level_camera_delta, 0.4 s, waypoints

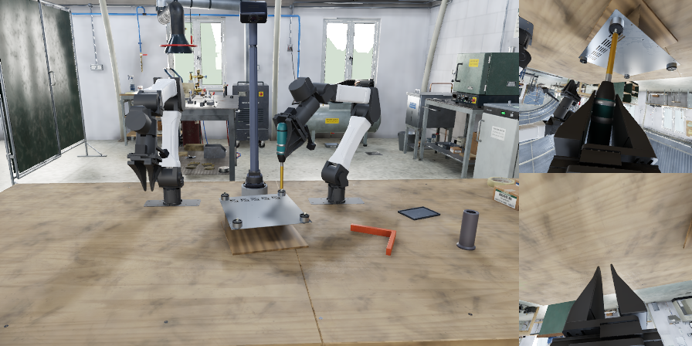R -327 363 1132, -1 93 -37, 100 0 -4, 18. L 76 283 1239, -62 61 -49, 62 -1 -79, 33. Camera 502, 0 27 96, 100 0 0

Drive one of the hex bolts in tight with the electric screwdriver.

R500500500 L501496499500499501490
